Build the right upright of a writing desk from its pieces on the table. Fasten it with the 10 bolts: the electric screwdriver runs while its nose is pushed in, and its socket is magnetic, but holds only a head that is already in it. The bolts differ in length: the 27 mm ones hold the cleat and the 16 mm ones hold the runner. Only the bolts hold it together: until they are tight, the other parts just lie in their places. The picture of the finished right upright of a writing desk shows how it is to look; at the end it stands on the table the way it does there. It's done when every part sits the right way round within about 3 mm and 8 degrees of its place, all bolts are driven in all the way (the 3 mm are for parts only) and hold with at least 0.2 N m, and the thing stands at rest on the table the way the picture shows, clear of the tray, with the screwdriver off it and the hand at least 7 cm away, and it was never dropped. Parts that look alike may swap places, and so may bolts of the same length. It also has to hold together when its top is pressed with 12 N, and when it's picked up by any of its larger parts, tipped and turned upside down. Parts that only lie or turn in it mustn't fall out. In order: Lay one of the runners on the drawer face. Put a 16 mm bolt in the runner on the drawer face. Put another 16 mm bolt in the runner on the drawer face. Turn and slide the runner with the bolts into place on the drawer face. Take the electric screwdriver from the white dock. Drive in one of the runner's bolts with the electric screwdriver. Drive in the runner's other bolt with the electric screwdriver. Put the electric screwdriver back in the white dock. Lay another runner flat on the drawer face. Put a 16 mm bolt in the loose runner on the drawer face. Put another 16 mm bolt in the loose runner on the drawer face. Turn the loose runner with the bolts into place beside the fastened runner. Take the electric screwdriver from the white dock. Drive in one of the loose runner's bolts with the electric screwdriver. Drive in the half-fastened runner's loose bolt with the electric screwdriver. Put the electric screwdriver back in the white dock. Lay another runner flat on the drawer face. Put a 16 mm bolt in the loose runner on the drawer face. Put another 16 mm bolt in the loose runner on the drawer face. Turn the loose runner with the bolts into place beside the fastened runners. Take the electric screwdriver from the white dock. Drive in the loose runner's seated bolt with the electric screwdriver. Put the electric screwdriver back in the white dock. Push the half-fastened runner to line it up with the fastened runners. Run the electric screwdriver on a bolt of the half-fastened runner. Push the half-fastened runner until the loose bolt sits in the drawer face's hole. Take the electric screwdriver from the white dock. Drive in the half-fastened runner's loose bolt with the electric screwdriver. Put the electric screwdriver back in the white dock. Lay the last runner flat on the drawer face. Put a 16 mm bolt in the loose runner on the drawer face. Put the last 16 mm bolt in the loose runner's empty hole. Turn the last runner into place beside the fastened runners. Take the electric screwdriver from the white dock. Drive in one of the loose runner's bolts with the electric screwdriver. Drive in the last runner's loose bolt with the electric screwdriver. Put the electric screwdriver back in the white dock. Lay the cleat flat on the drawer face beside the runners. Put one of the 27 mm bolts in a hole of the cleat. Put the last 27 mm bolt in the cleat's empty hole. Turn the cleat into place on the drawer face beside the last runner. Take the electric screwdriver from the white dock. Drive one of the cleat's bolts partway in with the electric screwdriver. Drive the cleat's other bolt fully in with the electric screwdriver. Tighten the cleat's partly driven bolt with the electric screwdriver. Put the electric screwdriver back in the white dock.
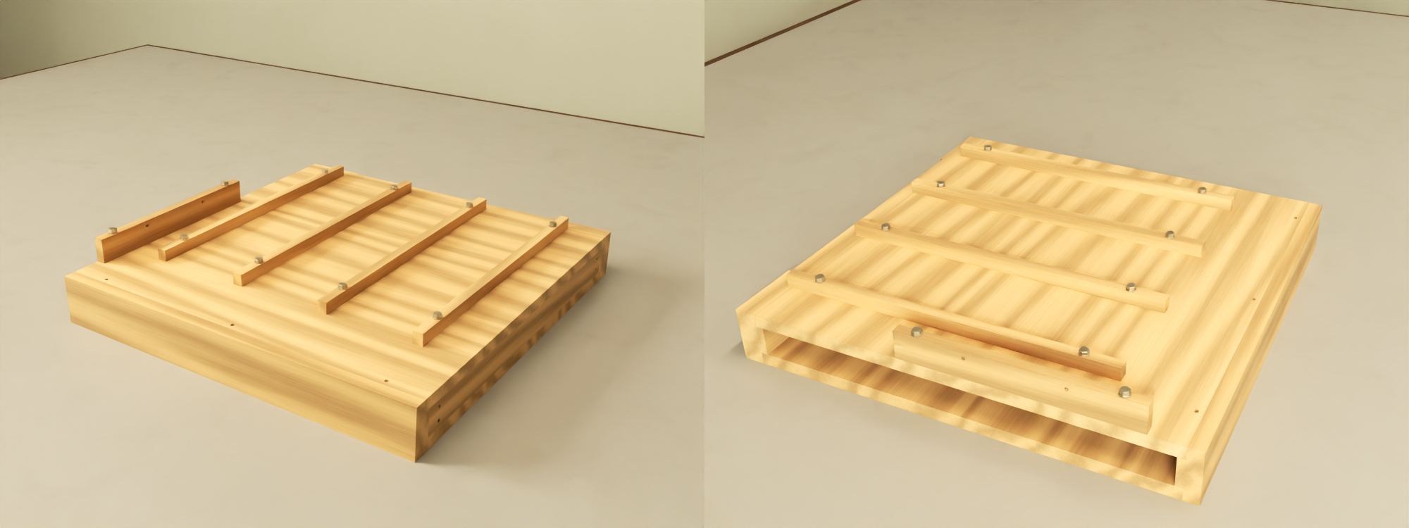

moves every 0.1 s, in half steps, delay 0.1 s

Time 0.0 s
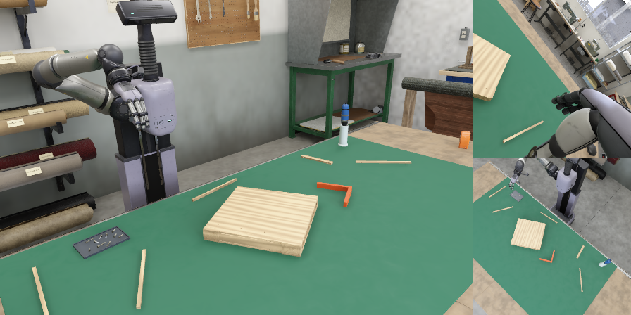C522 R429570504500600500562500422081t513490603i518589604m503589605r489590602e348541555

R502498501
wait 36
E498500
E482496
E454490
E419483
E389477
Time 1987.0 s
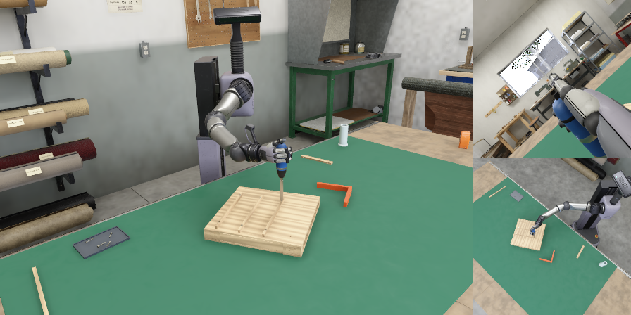C522 R544605534599488507506495400000t557579567i519551580m504545578r490548577e475606624

Ri500496495m500497495
Ri499496495r500497496
R500502502i499497496m500498494r500497497
Ri500497496m500498494
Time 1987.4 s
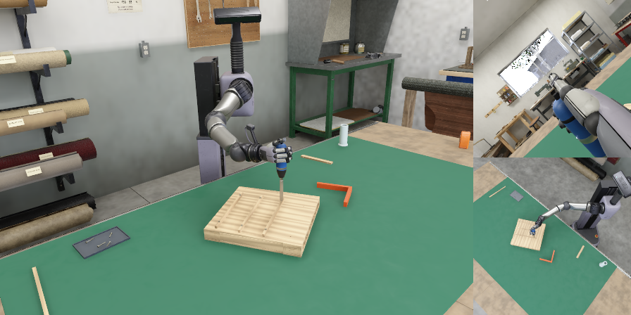C522 R544605534599488507506495400000t557579567i519549579m504543577r490547576e475607624

Ri500497496m500498494r500497497
Rm500498494
Ri500497496m500498494
Ri501497496m500498494r500497496
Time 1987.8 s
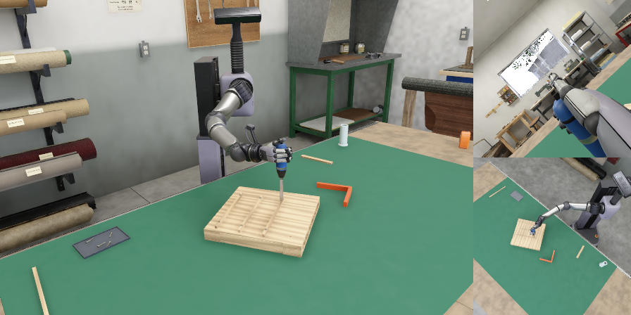C522 R544605534599488507506495400000t557579567i518549579m504542577r490545576e475607624

R500504502m500498494
R500506502i500497496
Rm500498494
Ri500497496
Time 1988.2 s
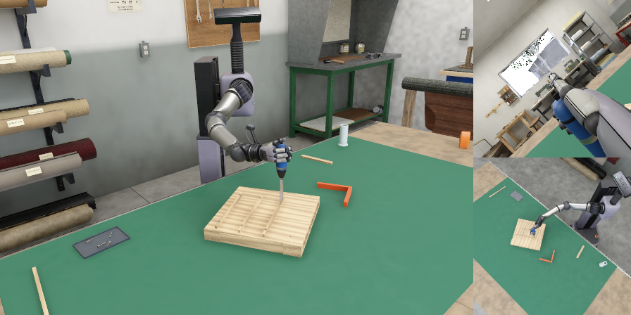C522 R544605534599487507507494400000t558579567i519548579m504541576r490544575e475607624

Rm500498494
hold
Ri499497495
Rm500498494r500498496
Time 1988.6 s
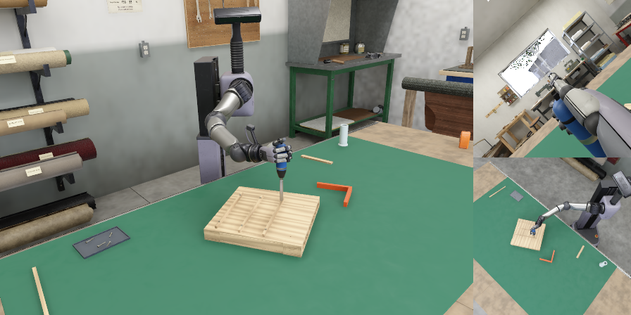C522 R544605534599487507507494400000t558578566i520547579m504541576r490544575e475607624

hold
Ri498497495r500498496
Rm500498493
R498506500r500498496
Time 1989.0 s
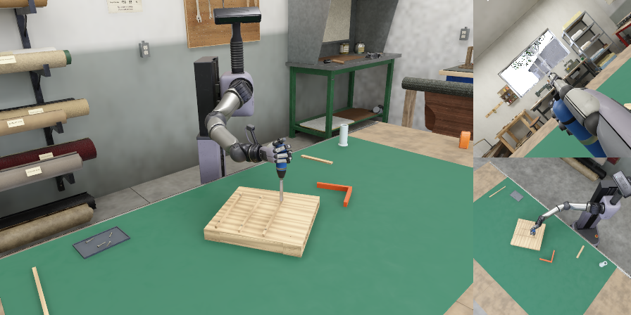C522 R544606534599488507507494400000t558578566i520546579m504540576r490544575e475607624

hold
Ri500497495
Rr500498496
hold
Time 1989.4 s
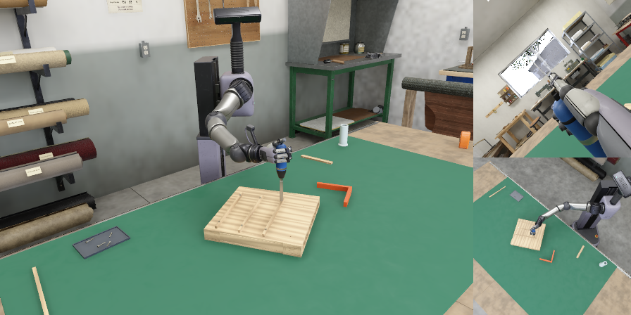C522 R544606534599487507507494400000t558578566i518546578m504539575r490543575e476607624

hold
Rm500498493r500498496
Ri501497495
hold
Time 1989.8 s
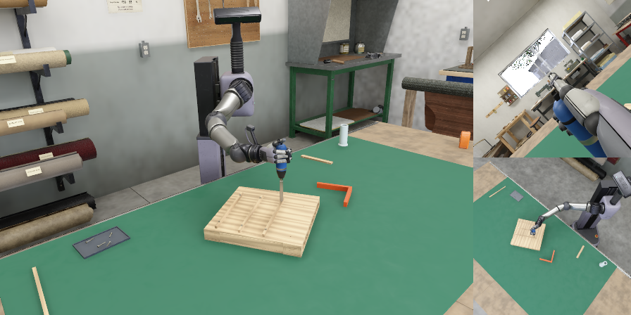C522 R544606534599487507507494400000t558578566i518545578m504539575r490543575e476607624

Rr500498496
Ri500497495m500499493r500498496
Rm500499493r500498496
hold
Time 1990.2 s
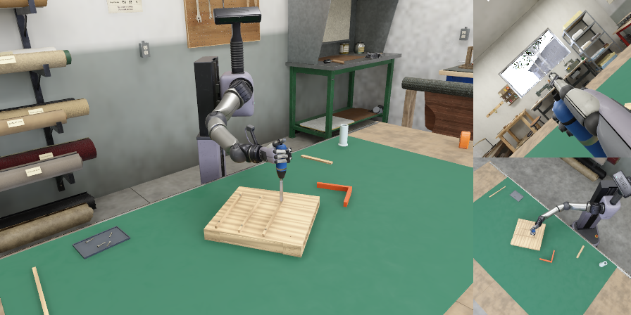C522 R544606534599487508507494400000t558579566i518544578m504538575r490542574e476607624

hold
hold
hold
hold
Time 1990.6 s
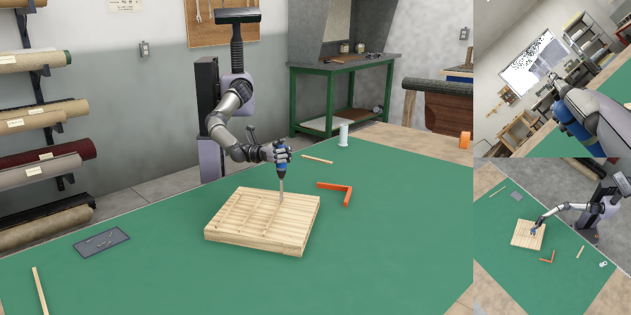C522 R544606534599487507507495400000t558579566i519544578m504537575r490541574e476607624

hold
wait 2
R498496502
R498486502e500482500
R498476502
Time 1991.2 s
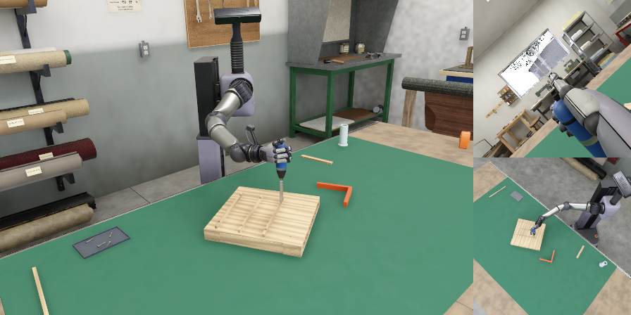C522 R544605534599487507507495400000t558579566i519544578m504537575r490541574e475607624

R500476502i500497495e502474500
hold
Rm500499493r500498496
Ri500497494
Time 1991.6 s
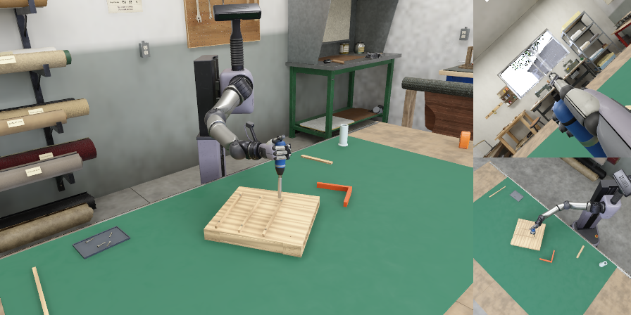C522 R543603534599487507506495400000t558579566i518543578m504537574r490540574e475604624

Rm500499493r500498496
Rr500498495
Rm500499493
hold
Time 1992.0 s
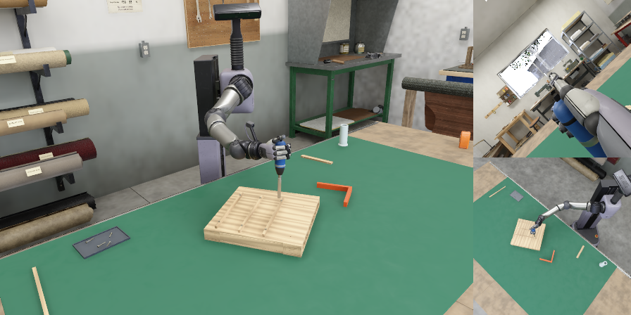C522 R544603533599487507506495400000t558579566i518543578m504536574r490539573e475603624

hold
Ri500498495r500498496
Ri500498496m500499494r500499497
hold
hold
hold
Rm500500495
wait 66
R502494502
R502480502
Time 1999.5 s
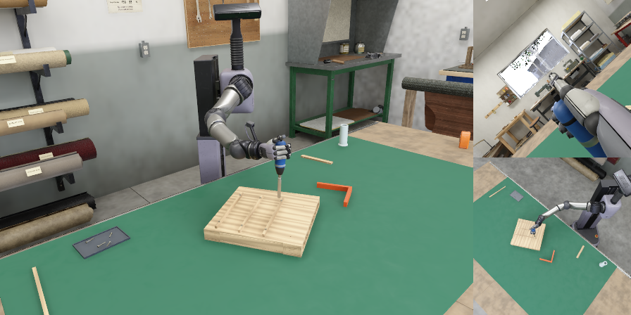C522 R544603534599487507506495400000t558579566i518543578m504536574r490539573e475603624

R502466502
R501466504
R501476504
hold
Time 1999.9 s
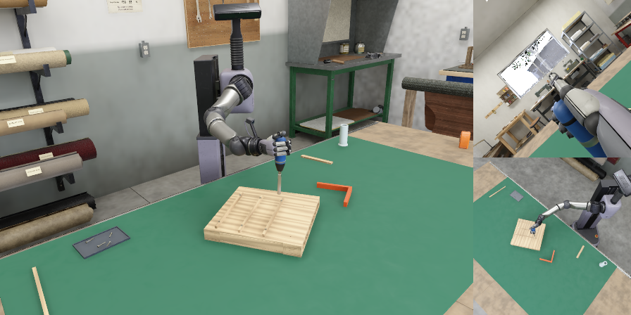C522 R544599533599487507506495400000t558579566i518543578m504536574r490539573e474602624

hold
hold
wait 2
B497496502
B490488505
